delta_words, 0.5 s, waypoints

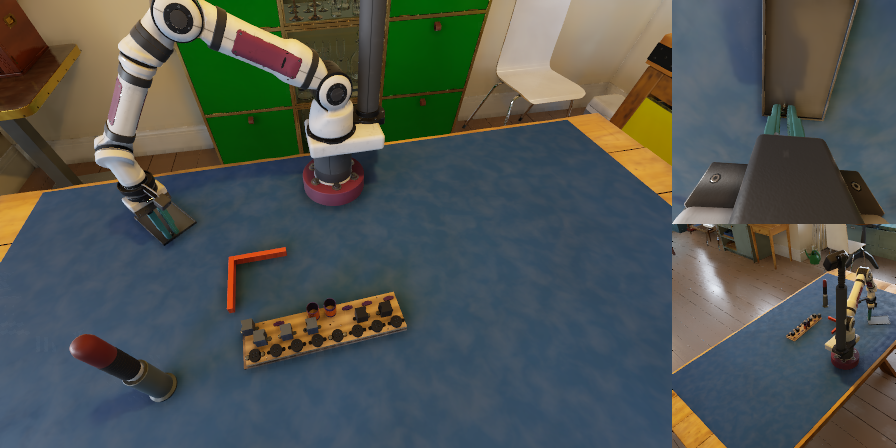R -433 598 485, 0 100 0, 63 0 77, 9. Camera 614, -2 77 64, 100 3 0

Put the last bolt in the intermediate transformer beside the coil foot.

R up 18 near 4 ccw 1 close 3
